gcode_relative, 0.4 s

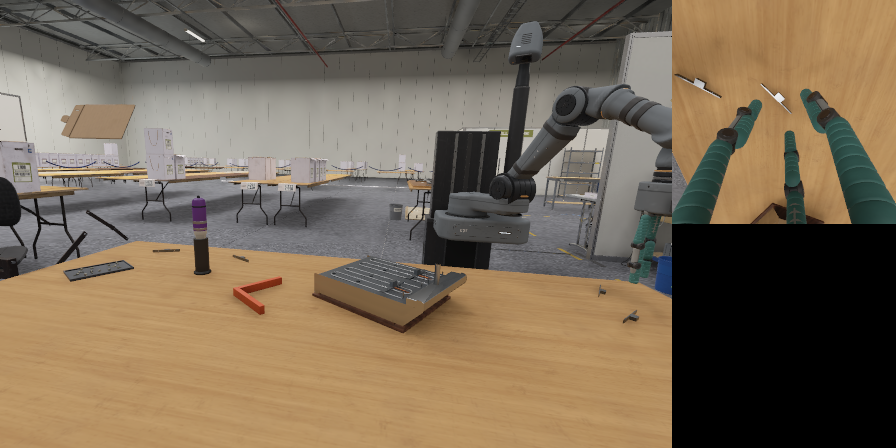R 532 286 864, -1 0 -100, 71 70 -1, 62. Base. Camera 1293 -252 1086, -96 -19 -19, -19 98 2

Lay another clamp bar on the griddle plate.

G91 G1 X-1.6 Y0.0 Z-41.6 A0.2 B-0.3 C0.6 S62.1
